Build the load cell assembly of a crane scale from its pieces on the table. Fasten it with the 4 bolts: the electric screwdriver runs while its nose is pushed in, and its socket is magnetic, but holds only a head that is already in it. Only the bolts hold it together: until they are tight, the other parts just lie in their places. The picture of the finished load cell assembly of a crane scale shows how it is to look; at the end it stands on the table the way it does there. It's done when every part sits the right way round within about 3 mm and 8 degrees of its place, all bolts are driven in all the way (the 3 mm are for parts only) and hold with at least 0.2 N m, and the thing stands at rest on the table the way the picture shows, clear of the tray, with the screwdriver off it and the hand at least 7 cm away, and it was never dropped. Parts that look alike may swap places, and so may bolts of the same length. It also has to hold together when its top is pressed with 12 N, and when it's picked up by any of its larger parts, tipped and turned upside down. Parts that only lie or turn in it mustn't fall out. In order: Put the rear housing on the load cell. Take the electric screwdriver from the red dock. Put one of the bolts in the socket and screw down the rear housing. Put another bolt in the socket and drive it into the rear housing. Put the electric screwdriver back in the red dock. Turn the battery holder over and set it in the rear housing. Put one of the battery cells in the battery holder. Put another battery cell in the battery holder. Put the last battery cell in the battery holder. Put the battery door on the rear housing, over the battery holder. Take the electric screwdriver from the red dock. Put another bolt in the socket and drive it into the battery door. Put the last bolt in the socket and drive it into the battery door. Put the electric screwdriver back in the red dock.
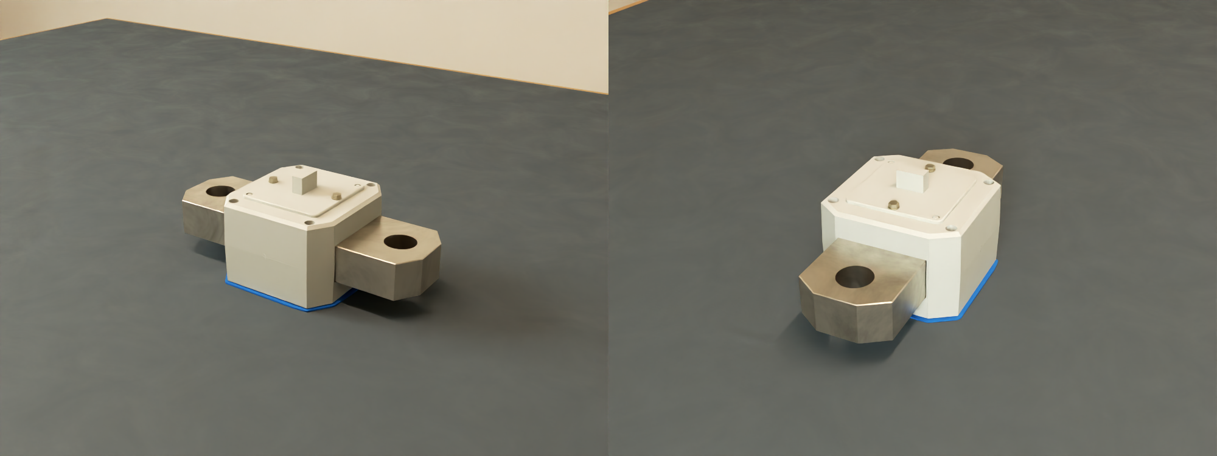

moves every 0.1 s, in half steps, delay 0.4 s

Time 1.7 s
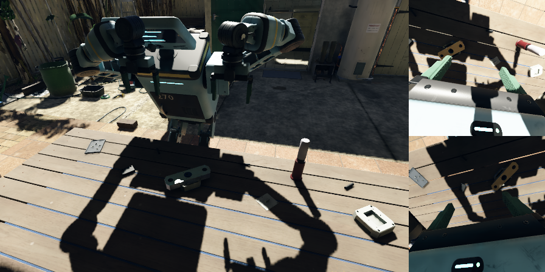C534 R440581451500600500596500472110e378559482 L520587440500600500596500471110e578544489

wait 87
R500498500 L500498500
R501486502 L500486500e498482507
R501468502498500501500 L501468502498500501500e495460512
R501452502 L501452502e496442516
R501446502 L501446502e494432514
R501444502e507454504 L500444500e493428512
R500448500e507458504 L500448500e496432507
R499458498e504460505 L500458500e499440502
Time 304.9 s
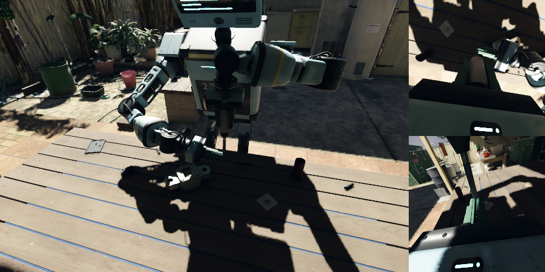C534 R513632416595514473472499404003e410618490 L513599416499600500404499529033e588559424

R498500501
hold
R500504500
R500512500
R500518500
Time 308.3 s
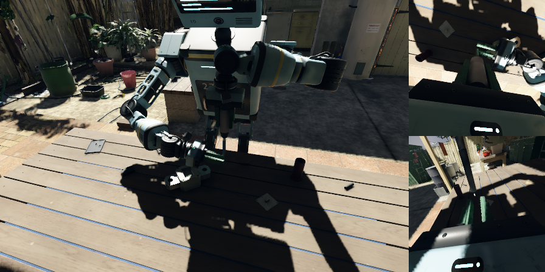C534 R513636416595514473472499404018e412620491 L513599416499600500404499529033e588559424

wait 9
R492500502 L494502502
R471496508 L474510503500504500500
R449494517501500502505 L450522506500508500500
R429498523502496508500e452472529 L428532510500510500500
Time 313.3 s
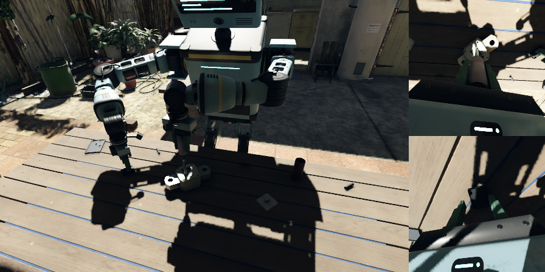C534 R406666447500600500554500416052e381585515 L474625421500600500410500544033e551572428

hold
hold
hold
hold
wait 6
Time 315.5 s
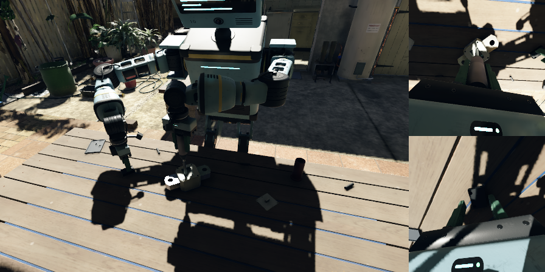C534 R406666447500600500554500416052e381585515 L474625421500600500410500544033e551572428

hold
hold
hold
hold
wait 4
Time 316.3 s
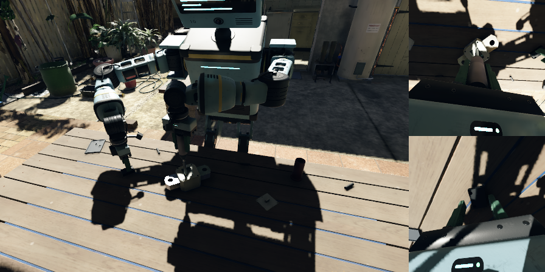C534 R406666447500600500554500416052e381585515 L474625421500600500410500544033e551572428

hold
hold
hold
hold
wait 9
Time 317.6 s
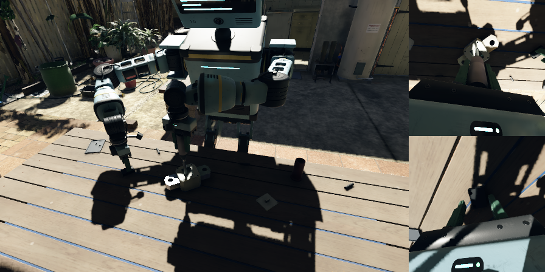C534 R406666447500600500554500416052e381585515 L474625421500600500410500544033e551572428

hold
hold
hold
hold
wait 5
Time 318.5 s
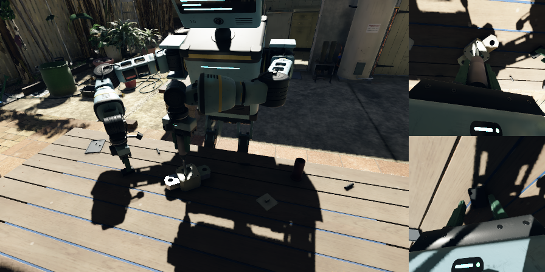C534 R406666447500600500554500416052e381585515 L474625421500600500410500544033e551572428

hold
hold
hold
hold
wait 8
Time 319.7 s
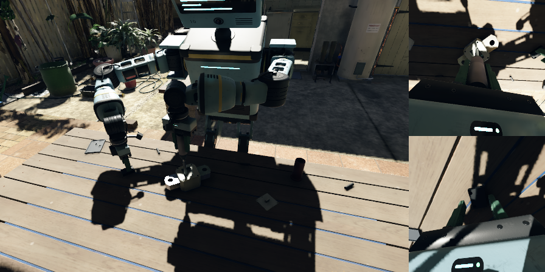C534 R406666447500600500554500416052e381585515 L474625421500600500410500544033e551572428

hold
hold
hold
hold
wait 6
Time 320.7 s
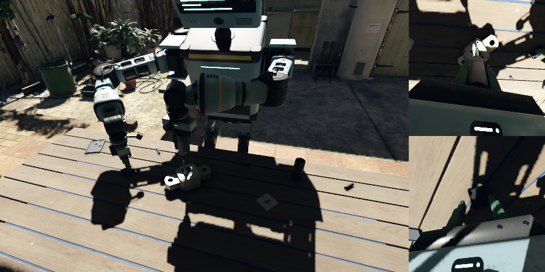C534 R406666447500600500554500416052e381585515 L474625421500600500410500544033e551572428

hold
hold
hold
hold
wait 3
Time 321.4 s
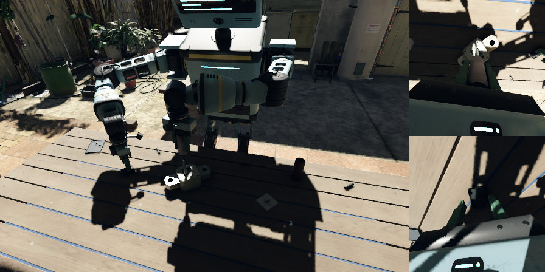C534 R406666447500600500554500416052e381585515 L474625421500600500410500544033e551572428

hold
hold
hold
hold
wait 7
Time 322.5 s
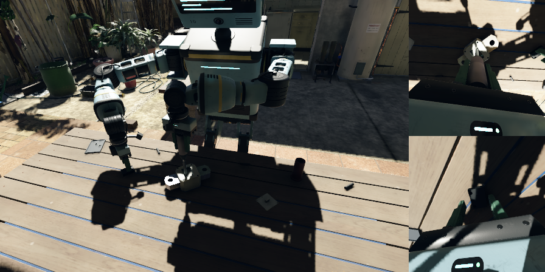C534 R406666447500600500554500416052e381585515 L474625421500600500410500544033e551572428

hold
hold
hold
hold
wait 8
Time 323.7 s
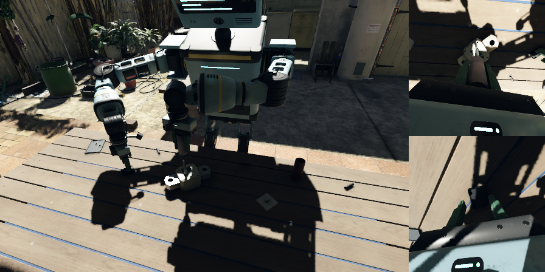C534 R406666447500600500554500416052e381585515 L474625421500600500410500544033e551572428

hold
hold
hold
hold
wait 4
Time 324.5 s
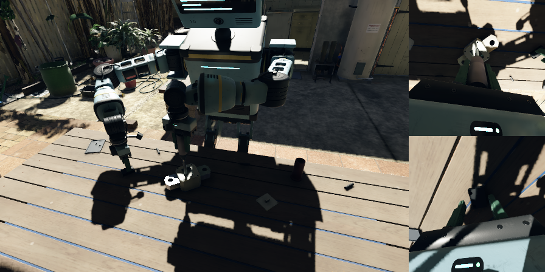C534 R406666447500600500554500416052e381585515 L474625421500600500410500544033e551572428

hold
hold
hold
hold
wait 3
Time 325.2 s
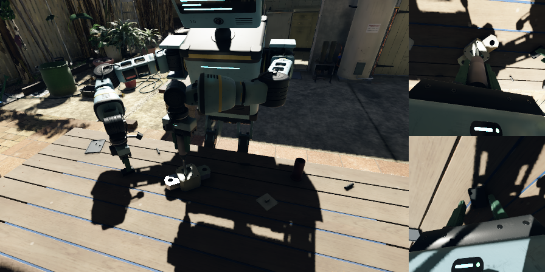C534 R406666447500600500554500416052e381585515 L474625421500600500410500544033e551572428

hold
hold
hold
hold
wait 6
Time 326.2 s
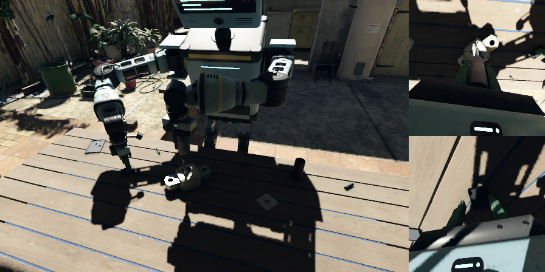C534 R406666447500600500554500416052e381585515 L474625421500600500410500544033e551572428

hold
L500500500
L502510501
L503518503
L502518501
L500512500
L500506500
hold
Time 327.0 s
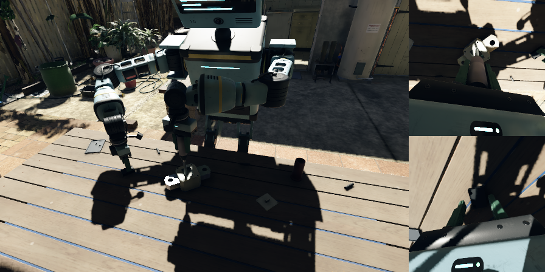C534 R406666447500600500554500416052e381585515 L475627421500600500410500544033e551572428

hold
hold
hold
hold
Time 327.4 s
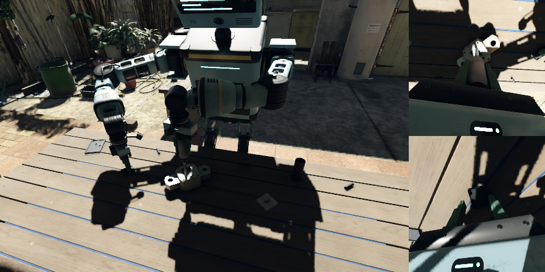C534 R406666447500600500554500416052e381585515 L475630421500600500410500544033e552574428

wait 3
L500500500
hold
L500500500
L499500498
L498500499
hold
hold
L500500500
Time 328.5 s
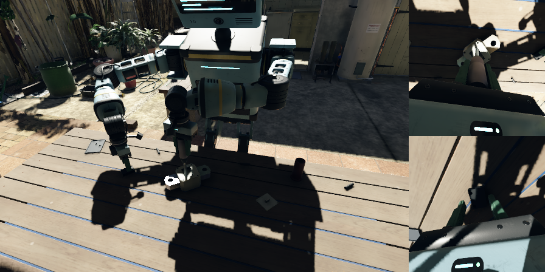C534 R406666447500600500554500416052e381585515 L475630421500600500410500544033e552574428

R500498500 L500502500
L500506500
L500506500
L500506500
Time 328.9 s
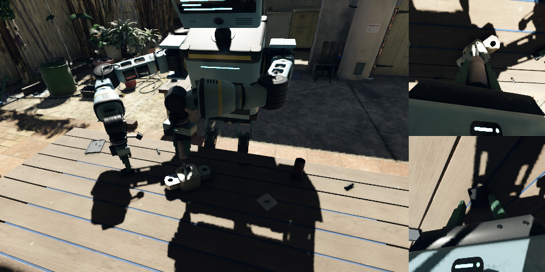C534 R406666447500600500554500416052e381585515 L474630421500600500410500544033e551574428

L500504500
hold
hold
hold
